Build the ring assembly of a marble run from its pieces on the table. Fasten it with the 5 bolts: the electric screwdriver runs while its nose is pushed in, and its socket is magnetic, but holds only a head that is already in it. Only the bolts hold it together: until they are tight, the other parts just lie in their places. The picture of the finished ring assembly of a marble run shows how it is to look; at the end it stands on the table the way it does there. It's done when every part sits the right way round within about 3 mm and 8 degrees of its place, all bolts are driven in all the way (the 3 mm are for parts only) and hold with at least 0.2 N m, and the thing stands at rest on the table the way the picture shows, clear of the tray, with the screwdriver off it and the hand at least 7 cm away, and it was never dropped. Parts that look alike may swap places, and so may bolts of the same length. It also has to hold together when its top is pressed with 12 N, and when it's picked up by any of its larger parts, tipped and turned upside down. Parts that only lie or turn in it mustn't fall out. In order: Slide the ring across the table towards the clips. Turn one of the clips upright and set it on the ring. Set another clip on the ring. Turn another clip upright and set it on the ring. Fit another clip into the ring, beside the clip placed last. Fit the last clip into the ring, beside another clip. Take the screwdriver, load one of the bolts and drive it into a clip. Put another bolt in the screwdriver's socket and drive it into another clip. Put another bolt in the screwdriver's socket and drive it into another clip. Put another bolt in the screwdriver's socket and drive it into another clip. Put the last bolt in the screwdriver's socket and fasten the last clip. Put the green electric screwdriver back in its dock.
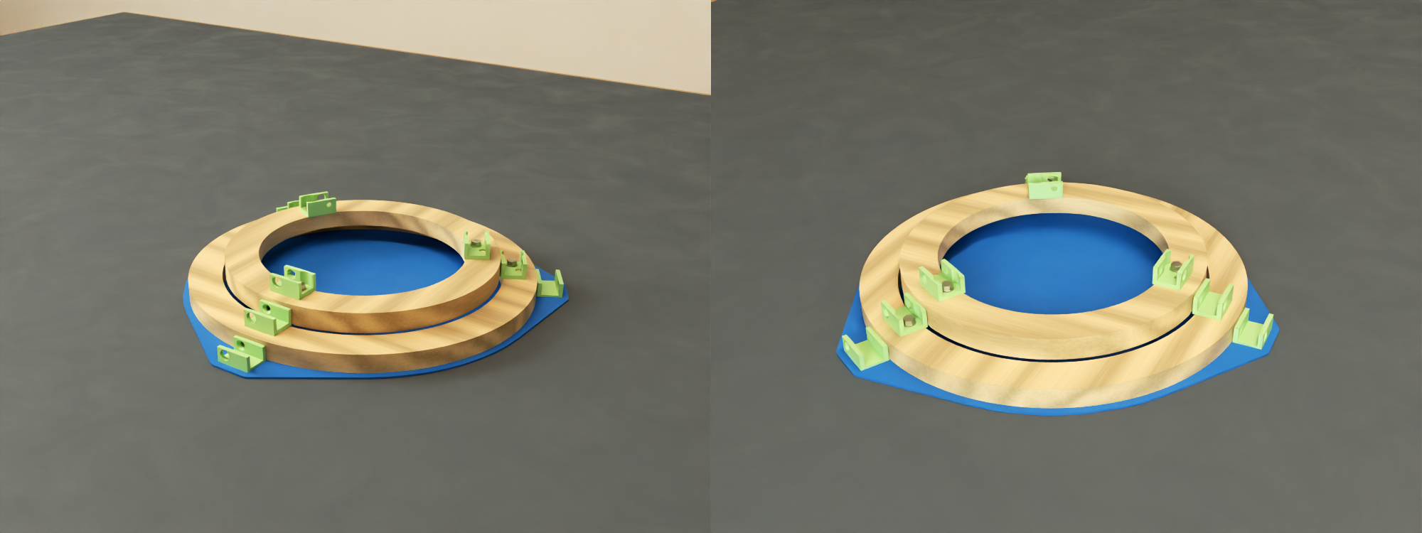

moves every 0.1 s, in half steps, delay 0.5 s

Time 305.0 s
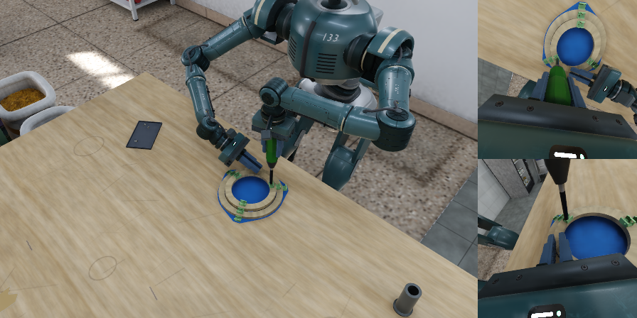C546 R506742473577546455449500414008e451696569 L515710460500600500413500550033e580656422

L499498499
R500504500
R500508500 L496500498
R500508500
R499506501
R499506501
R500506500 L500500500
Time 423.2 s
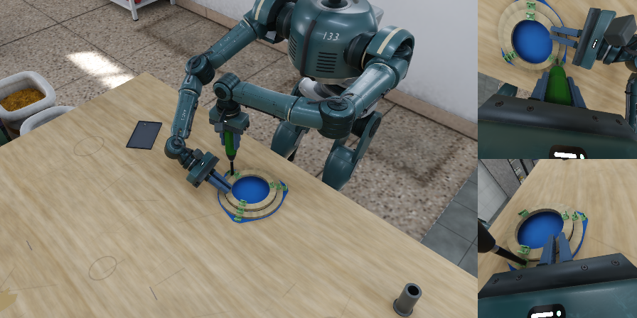C546 R481744454577546456451500413008e457692546 L483714474499600500413500550033e550659438

L500510500
hold
hold
hold
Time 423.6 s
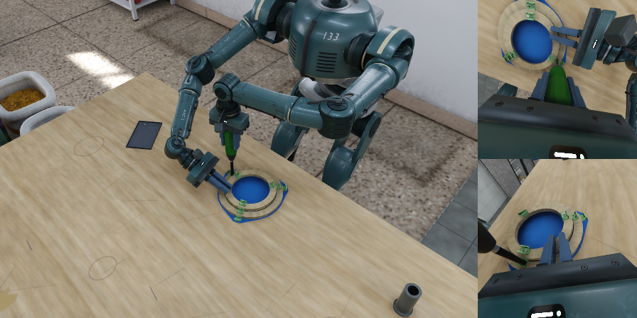C546 R481744454577546456451500413008e457692546 L483714474499600500413500550033e550659438

hold
hold
hold
hold
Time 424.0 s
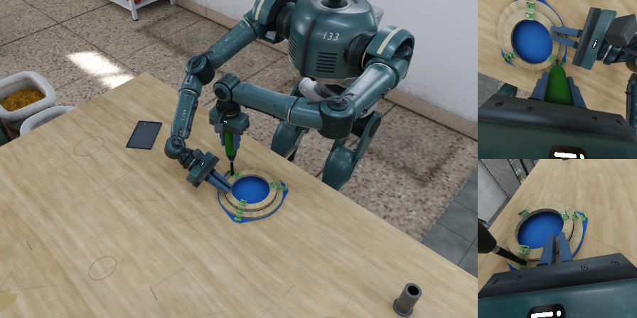C546 R481744454577546456451500413008e457692546 L483714474499600500413500550033e550659438

hold
hold
hold
hold
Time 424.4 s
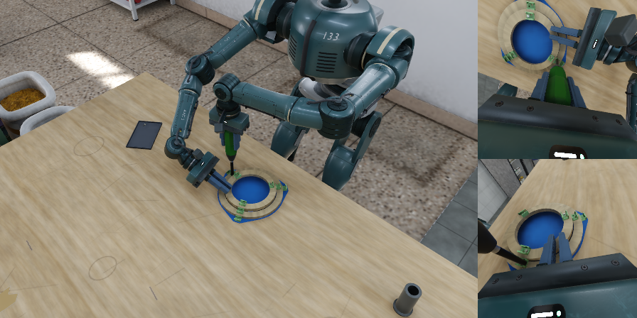C546 R481744454577546456451500413008e457692546 L483714474499600500413500550033e550660438

hold
L500504500
L500498500
L500496500
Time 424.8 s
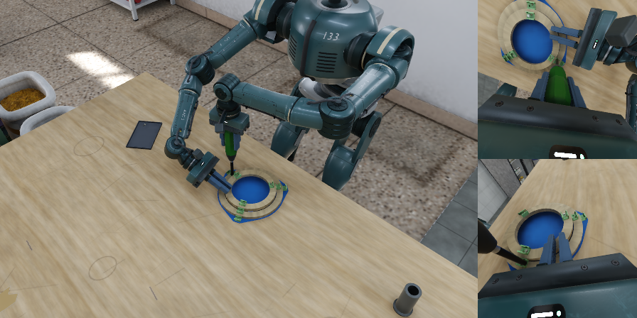C546 R481744454577546456451500413008e457692546 L483714474499600500413500549034e550660438

hold
L501500499
L504500496
L506498495
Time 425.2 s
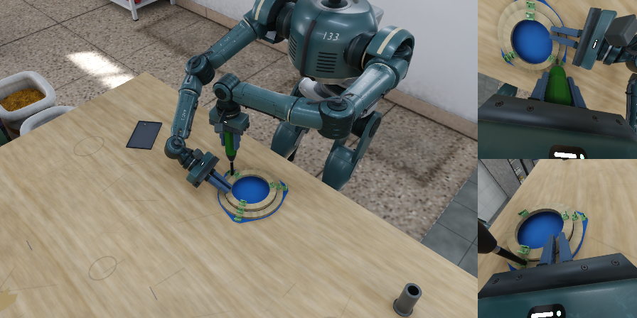C546 R481744454577546456451500413008e457692546 L483714474499600500413500549034e550659438

L506500495
hold
hold
L500500500
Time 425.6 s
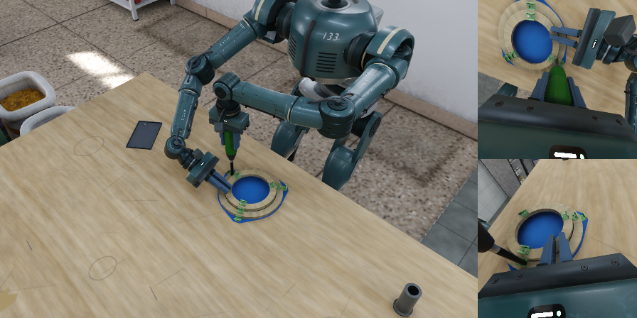C546 R481744454577546456451500413008e457692546 L483714474499600500413499550034e550659438

L496500501
L494500502
L493500504
L494500505
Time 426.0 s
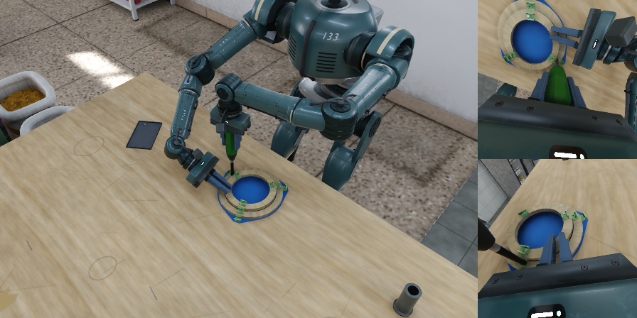C546 R481744454577546456451500413008e457692546 L484714474498600501413498550034e551659437

hold
L500500503
L503500500
L504502499
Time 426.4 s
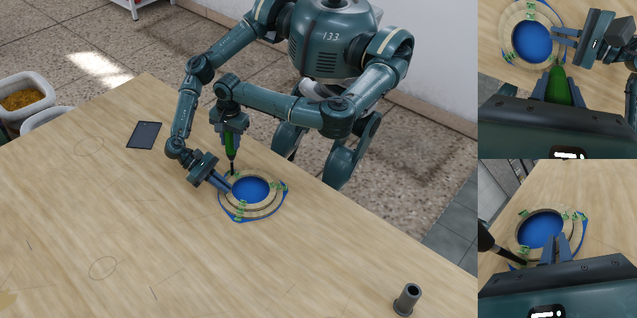C546 R481744454577546456451500413008e457692545 L483714474500600500413500550034e549659439

L504502499
L504504499
L501506499
L500508500
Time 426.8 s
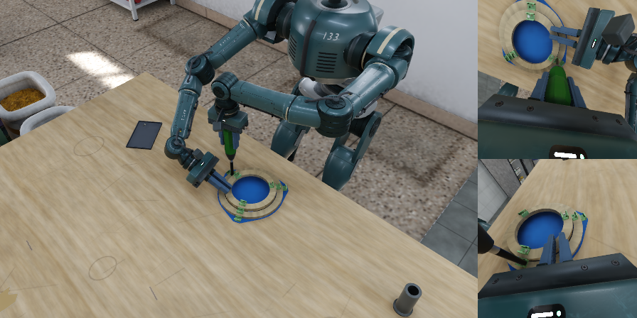C546 R481744454577546456451500413008e457692546 L483714474500600499413501550034e549659439

L500508500
L500508500
L500508500
R500506500
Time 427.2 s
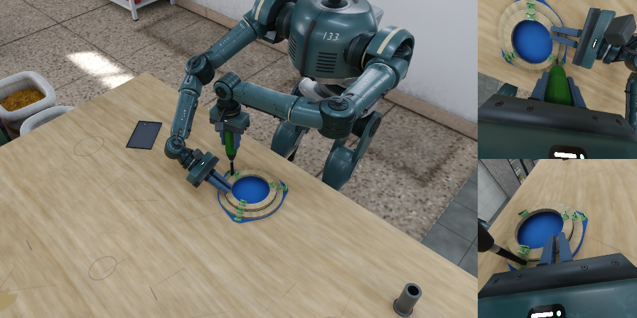C546 R481744454577546456451500413008e457692546 L484714474499600499413499550034e550659438

L501508501
hold
L500508500
L500508500
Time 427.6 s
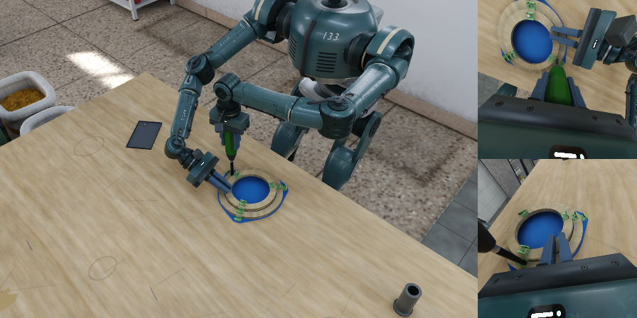C546 R481744454577546456451500413008e457692546 L483714474499600500413499549034e550659438

L500510500
hold
hold
hold
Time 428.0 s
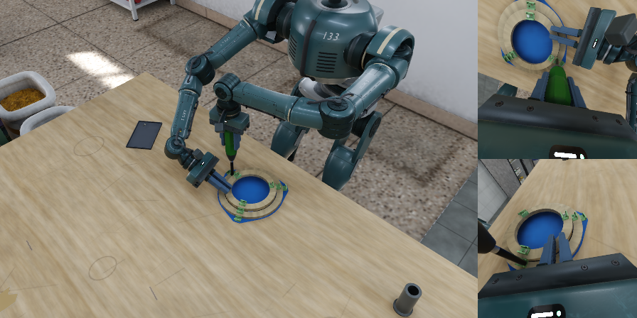C546 R481744454577546456451500413008e457692545 L484714474499600499413500549034e550659438

hold
hold
L500510500
hold
hold
L500512500
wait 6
L501514501
hold
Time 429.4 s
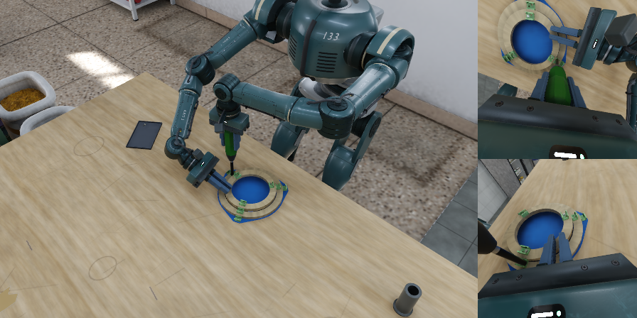C546 R481744454577546456451500413008e457692545 L483715474499600499413500550034e549660438

hold
L501514499
hold
hold
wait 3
